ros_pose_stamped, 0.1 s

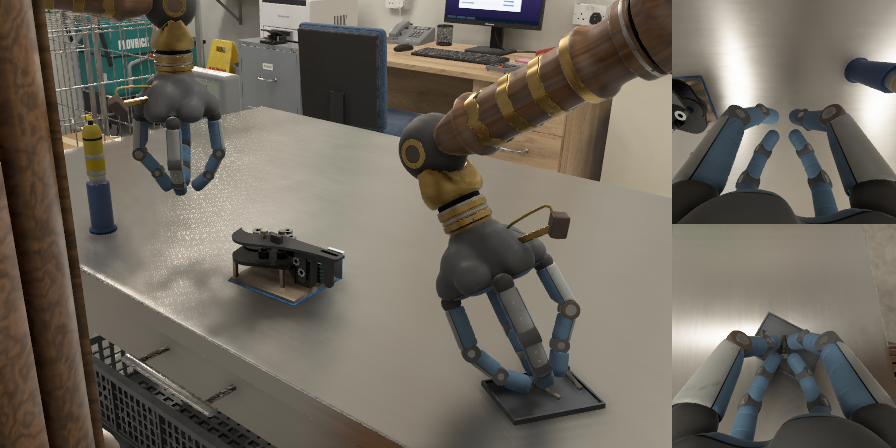R 323 -501 28, -35 -48 -81, -23 88 -42, 22, tips 0 -20 179, 21 0 179, 0 21 179, -20 0 179. L 676 44 108, 0 0 -100, -23 97 0, 29, tips 0 24 179, 24 0 179, 0 -24 179, -23 1 179. Base. Camera -404 -375 488, 92 14 -37, 15 -99 1
right_pose: {position: {x: 0.3230, y: -0.5013, z: 0.0284}, orientation: {x: 0.070, y: -0.948, z: 0.236, w: 0.203}}
right_gripper: {position: 0.0222}
right_thumb: {thumb_x: 0.0000, thumb_y: -0.0204, thumb_z: 0.1791}
right_index: {index_x: 0.0207, index_y: -0.0004, index_z: 0.1790}
right_middle: {middle_x: -0.0001, middle_y: 0.0214, middle_z: 0.1788}
right_ring: {ring_x: -0.0200, ring_y: -0.0002, ring_z: 0.1789}
left_pose: {position: {x: 0.6757, y: 0.0437, z: 0.1076}, orientation: {x: 0.116, y: -0.993, z: -0.001, w: 0.001}}
left_gripper: {position: 0.0285}
left_thumb: {thumb_x: 0.0000, thumb_y: 0.0241, thumb_z: 0.1791}
left_index: {index_x: 0.0239, index_y: 0.0004, index_z: 0.1786}
left_middle: {middle_x: 0.0000, middle_y: -0.0241, middle_z: 0.1789}
left_ring: {ring_x: -0.0234, ring_y: 0.0006, ring_z: 0.1790}
base: {forward: 0.0000, left: 0.0000, turn_left: 0.000}

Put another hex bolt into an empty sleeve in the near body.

right_pose: {position: {x: 0.3219, y: -0.5013, z: 0.0244}, orientation: {x: 0.070, y: -0.948, z: 0.236, w: 0.203}}
right_gripper: {position: 0.0129}
right_thumb: {thumb_x: 0.0000, thumb_y: -0.0144, thumb_z: 0.1791}
right_index: {index_x: 0.0157, index_y: -0.0004, index_z: 0.1790}
right_middle: {middle_x: -0.0001, middle_y: 0.0164, middle_z: 0.1788}
right_ring: {ring_x: -0.0150, ring_y: -0.0002, ring_z: 0.1789}
left_pose: {position: {x: 0.6757, y: 0.0436, z: 0.1075}, orientation: {x: 0.116, y: -0.993, z: -0.001, w: 0.001}}
left_gripper: {position: 0.0283}
left_thumb: {thumb_x: 0.0000, thumb_y: 0.0240, thumb_z: 0.1792}
left_index: {index_x: 0.0243, index_y: 0.0003, index_z: 0.1788}
left_middle: {middle_x: 0.0000, middle_y: -0.0239, middle_z: 0.1792}
left_ring: {ring_x: -0.0238, ring_y: 0.0004, ring_z: 0.1792}
